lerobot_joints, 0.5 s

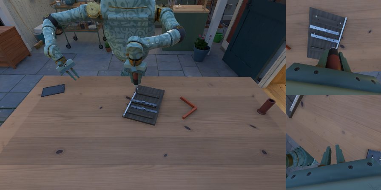R joints 41 82 -55 107 -92 63 -46, 404 -361 95, 13 48 -87, 67 -69 -28, 16. L joints 91 16 -83 75 119 -113 -100, 554 67 190, 0 0 -100, -26 -96 0, 32. Torso joints 307. Base. Camera 1191 106 690, -72 0 -69, -1 100 1
{"right_j1.pos": 40.6, "right_j2.pos": 82.2, "right_j3.pos": -55.4, "right_j4.pos": 106.9, "right_j5.pos": -92.5, "right_j6.pos": 63.0, "right_j7.pos": -46.3, "right_grip.pos": 14, "left_j1.pos": 91.0, "left_j2.pos": 15.5, "left_j3.pos": -83.5, "left_j4.pos": 74.5, "left_j5.pos": 119.2, "left_j6.pos": -113.1, "left_j7.pos": -99.8, "left_grip.pos": 29, "t1.pos": 307.4, "forward.pos": 0.0, "left.pos": 0.0, "turn_left.pos": 0.0}

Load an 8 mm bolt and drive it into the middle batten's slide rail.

{"right_j1.pos": 43.1, "right_j2.pos": 82.8, "right_j3.pos": -57.8, "right_j4.pos": 100.6, "right_j5.pos": -117.0, "right_j6.pos": 77.4, "right_j7.pos": -29.8, "right_grip.pos": 12, "left_j1.pos": 91.1, "left_j2.pos": 15.5, "left_j3.pos": -83.5, "left_j4.pos": 74.5, "left_j5.pos": 119.3, "left_j6.pos": -113.1, "left_j7.pos": -99.6, "left_grip.pos": 20, "t1.pos": 307.5, "forward.pos": -0.2, "left.pos": -0.2, "turn_left.pos": 0.0}
